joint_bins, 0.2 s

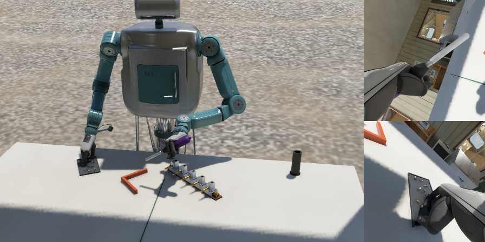R joints -25 23 -4 113 -2 -48 35, 307 -317 757, 1 0 -100, 97 -23 0, 0, tips 18 40 105, 19 55 106, 6 45 63. L joints 13 28 -52 107 -56 -52 58, 492 143 909, 72 25 -65, -69 37 -62, 0, tips 35 -63 103, 20 -36 69, 5 -37 68. Torso joints 379. Base. Camera 2022 437 1841, -89 -15 -43, -16 99 -2

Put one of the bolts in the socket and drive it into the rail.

128 128 128 128 128 128 128 0 128 128 128 128 128 128 128 128 128 128 128 128 128 128 128 128 0 128 128 128 128 128 128 128 128 128 128 128 128 128
